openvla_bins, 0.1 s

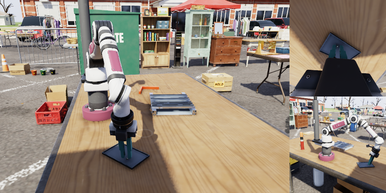R -63 198 743, 3 85 53, -99 -5 14, 12. Camera 455, 0 -95 -32

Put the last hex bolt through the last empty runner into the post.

128 129 129 128 128 128 38
